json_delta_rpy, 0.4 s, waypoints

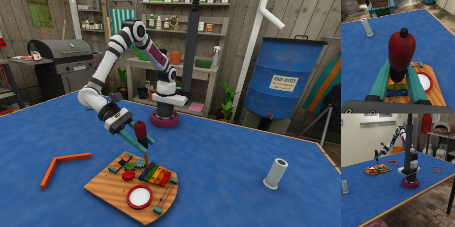R 438 110 169, 5 87 -49, 97 -17 -20, 29. Camera 786 292 485, -85 -28 -46, -34 94 7

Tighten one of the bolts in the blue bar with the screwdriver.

{"arm": {"position": {"x": 4.3, "y": -1.7, "z": 3.2}, "rotation": {"roll": -1.6, "pitch": -10.8, "yaw": -4.0}, "grip": 0.24}}
